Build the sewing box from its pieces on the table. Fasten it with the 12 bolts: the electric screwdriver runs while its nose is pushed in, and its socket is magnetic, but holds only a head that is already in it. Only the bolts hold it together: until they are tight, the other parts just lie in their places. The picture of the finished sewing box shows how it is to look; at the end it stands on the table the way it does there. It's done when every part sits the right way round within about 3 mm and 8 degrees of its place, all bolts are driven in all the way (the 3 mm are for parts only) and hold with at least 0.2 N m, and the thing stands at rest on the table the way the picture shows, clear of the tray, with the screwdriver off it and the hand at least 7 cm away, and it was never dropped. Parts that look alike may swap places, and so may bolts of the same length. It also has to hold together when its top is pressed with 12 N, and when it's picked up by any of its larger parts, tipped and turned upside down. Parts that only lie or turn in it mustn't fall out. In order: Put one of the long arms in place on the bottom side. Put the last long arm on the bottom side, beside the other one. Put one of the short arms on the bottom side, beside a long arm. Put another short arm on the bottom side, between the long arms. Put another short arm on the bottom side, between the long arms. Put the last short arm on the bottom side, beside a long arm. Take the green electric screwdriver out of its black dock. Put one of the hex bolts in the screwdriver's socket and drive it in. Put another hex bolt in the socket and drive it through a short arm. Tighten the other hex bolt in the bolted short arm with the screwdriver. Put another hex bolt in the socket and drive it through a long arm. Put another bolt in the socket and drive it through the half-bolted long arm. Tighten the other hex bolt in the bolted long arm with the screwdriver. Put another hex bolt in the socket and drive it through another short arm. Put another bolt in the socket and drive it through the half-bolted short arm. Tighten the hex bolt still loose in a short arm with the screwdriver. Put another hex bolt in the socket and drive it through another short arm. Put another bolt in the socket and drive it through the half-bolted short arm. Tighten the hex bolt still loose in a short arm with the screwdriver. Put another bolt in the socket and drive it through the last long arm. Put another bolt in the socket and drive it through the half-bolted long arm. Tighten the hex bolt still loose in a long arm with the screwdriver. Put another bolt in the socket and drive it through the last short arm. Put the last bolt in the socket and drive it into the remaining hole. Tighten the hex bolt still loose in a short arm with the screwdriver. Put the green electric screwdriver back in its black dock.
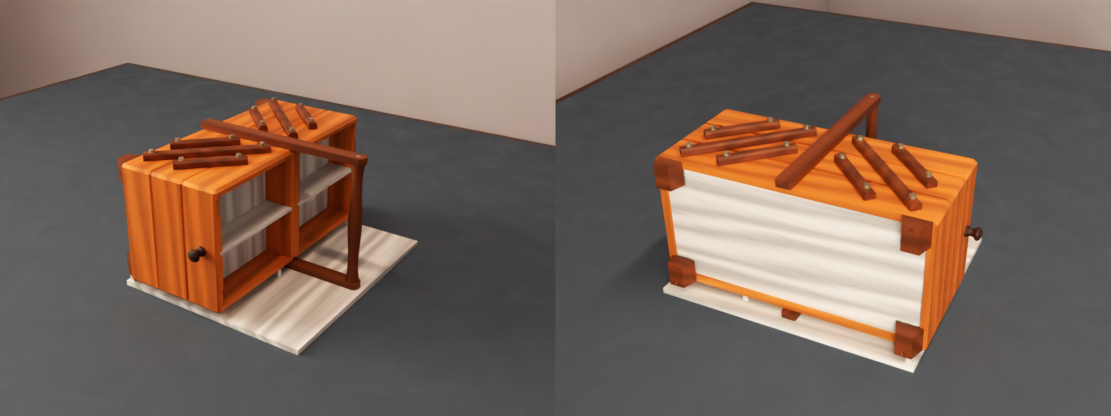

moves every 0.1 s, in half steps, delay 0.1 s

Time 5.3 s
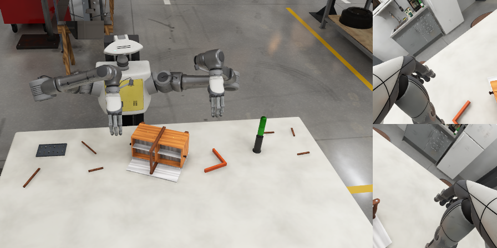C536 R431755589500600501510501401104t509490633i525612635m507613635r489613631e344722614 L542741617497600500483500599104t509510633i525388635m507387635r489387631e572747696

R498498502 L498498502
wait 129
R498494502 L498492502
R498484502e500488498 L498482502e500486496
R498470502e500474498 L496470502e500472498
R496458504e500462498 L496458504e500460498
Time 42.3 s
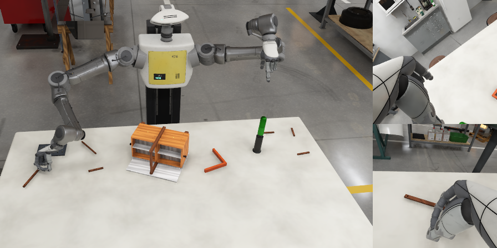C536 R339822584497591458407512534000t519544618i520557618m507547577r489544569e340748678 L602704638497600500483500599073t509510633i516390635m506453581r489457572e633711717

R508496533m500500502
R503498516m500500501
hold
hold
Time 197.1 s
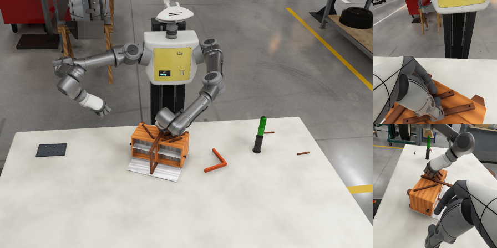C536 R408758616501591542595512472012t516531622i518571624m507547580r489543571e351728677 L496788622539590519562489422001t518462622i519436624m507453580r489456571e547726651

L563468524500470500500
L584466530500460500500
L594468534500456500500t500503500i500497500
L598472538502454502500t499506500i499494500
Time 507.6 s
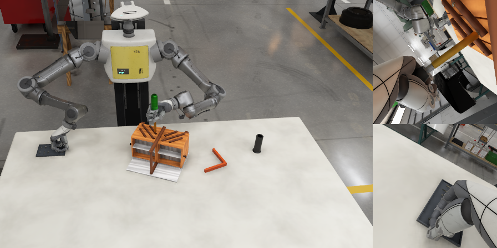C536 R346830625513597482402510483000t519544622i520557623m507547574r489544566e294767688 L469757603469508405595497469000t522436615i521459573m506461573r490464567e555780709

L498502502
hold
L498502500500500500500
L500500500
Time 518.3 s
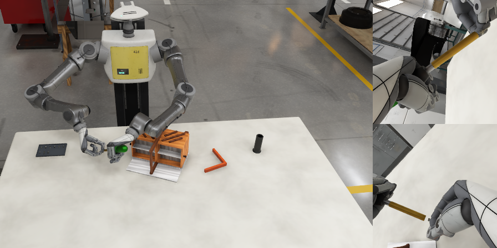C536 R415794587591541492467558425000t519545622i520557624m507547574r489544566e310770672 L433784554495574433586538535000t522436615i522459573m506461573r490464567e509753665

Rt501502499
hold
hold
hold
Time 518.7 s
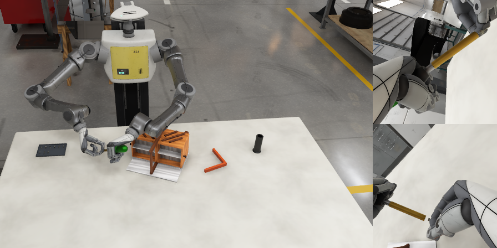C536 R415794587591541492467558425000t519545622i520557624m507547574r489544566e310770672 L433784554495574433586538535000t522436615i522459573m506461573r490464567e509753665

hold
R502496504500502502500
R502496506495512508500
R503494508489522513500
R504494506487526515500 Li500492488m501491489
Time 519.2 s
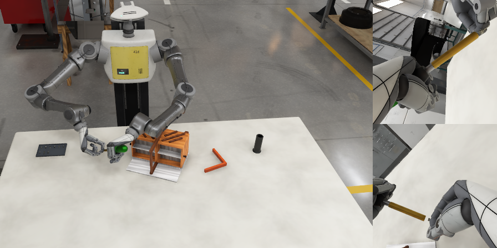C536 R414794587587545482458553427000t519545622i520557624m507547574r489544566e311772672 L433784554495574433586538535000t522436615i522459573m506461573r490464567e509753665

R506494506487526513500
R506496506487526513500
R508496507485526513500e535524488 Lm500491489
R508496507485526513500
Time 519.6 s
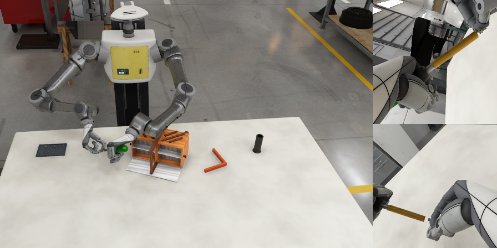C536 R414794586577551462439541432000t519545622i520557624m507547574r489544566e317777671 L433784554495574433586538535000t522436615i521459573m506461573r490464567e509753665

R508496507487522511500
R506498504494512506500
R504496502t501501500
Li501492488
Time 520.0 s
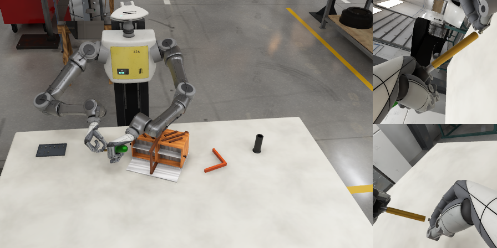C536 R414794585570552452431534437000t519545622i520557624m507547574r489544566e321780669 L433784554495574433586538535000t522436615i521459573m506461573r490464567e509753665

hold
hold
hold
Lm499491489r499489492
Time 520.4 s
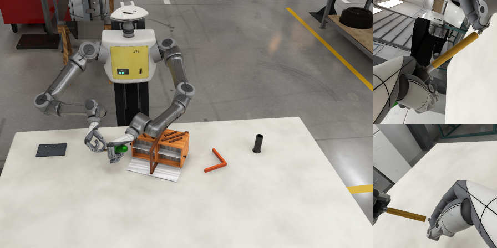C536 R414793586570552452431534437000t519545622i520557623m507547574r489544566e321780669 L433784554495574433586538535000t522436615i522459573m506461573r490464567e509753665

hold
hold
hold
hold
hold
hold
Lm500491489
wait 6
R504494502498502502500
R506492502
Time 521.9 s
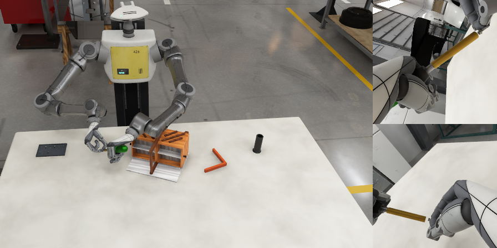C536 R414793585569552451430533437000t519545622i520557623m507547574r489544566e322780669 L433784554495574433586538535000t522436615i522459573m506460573r490464567e509753665

R506494502
R504496500
Lr499490491
R502496502
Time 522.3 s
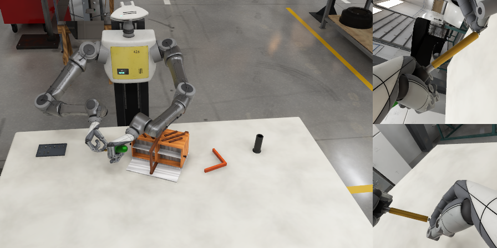C536 R414793585569552451430533437000t519545622i520557623m507547574r489544566e322780668 L433784554495574433586538535000t522436615i522459573m506461573r490464567e509753665

R502496502
R504496502498502502500
R504496502491506507500
R504496502491508507500e524520498
R502496502502498498500e512524507
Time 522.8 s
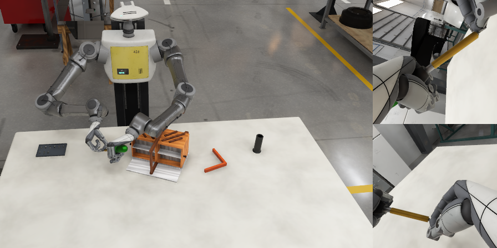C536 R414792585566553447427529438000t519545622i520557623m507547574r489544566e325782668 L433784554495574433586538535000t522436615i522459573m506461573r490464567e509753665

R498496500511488489500
R498496502511486487500t501502499
R500496504507492490500
R504498504500500500500
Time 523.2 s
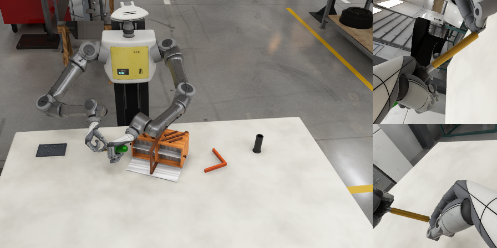C536 R415792585574551455434538435000t519545622i519557624m507547574r489544566e323782670 L433784554495574433586538535000t522436615i522459573m506461573r490464567e509753665

R506498502496506506500 Lm501491489
R504498502493506508500
R502500502496506506500
hold
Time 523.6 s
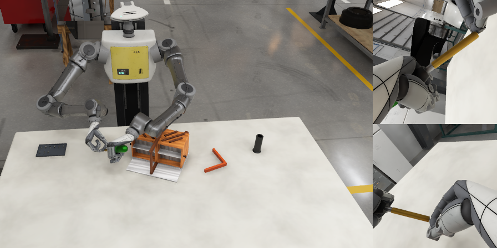C536 R415792585570552451431533436000t519545622i519557624m507547574r489544566e325783669 L433784554495574433586538535000t522436615i522459573m506461573r490464567e509753665

R500498500
Lm500491489
R500496502
R500494504
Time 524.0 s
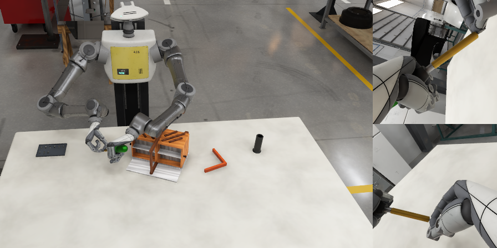C536 R415792585569553450430533437000t519545622i520557623m507547574r489544566e325783669 L433784554495574432586538535000t522436615i522459573m506461573r490464567e509753665

R500494504498500502500
R500494504496504506500 Lm499491488
R502496506491508507500
R505496508489510509500
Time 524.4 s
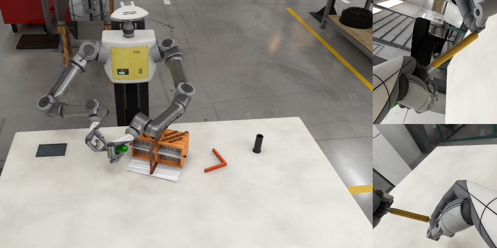C536 R414792585567553448428530438000t519545622i519557624m507547574r489544566e326784669 L433784554495574433586538535000t522436615i522459573m506461573r490464567e509753665

R506498506491510509500i501497499
R504498502498502502500
R502500500509492493500
R498500498515484485500m500500501 L500496504
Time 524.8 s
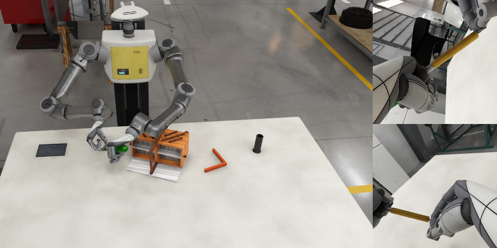C536 R415792585565553445426527439000t519545622i520557624m507547574r489544566e327784668 L434784554495574433586538535000t522436615i522459573m506461573r490464567e509753665

R496498498517480481500e469484508 Lm500491489
R496496500513484483500
R500496502509490491500
R502498502500500500500 Li500492488
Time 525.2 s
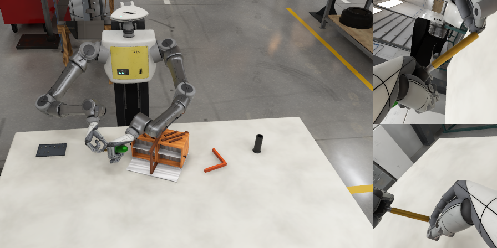C536 R415792585575550458436541435000t519545622i520557624m507547575r489544566e322782670 L433784554495574433586538535000t522436615i522459573m506461573r490464567e509753665

R502498504493508508500
R502500506491510511500
R499502508491510509500
R497502510494506506500
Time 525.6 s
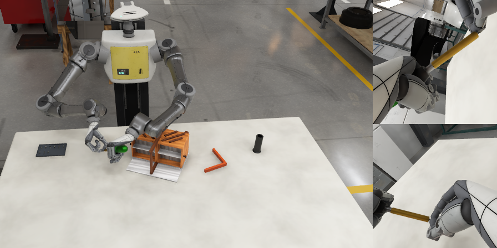C536 R415792585571552452431535436000t519545622i520557624m507547575r489544566e324784670 L433784554495574433586538535000t522436615i521459573m506461573r490464567e509753665

R497504510
hold
Li501492488
hold
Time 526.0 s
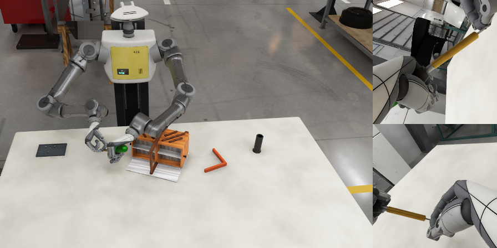C536 R414794586569553450430533437000t519545622i520556624m507547575r489544566e324785670 L433784553495574433586538535000t522436615i522459573m506461573r490464567e509753665

hold
hold
Lr498489492
hold
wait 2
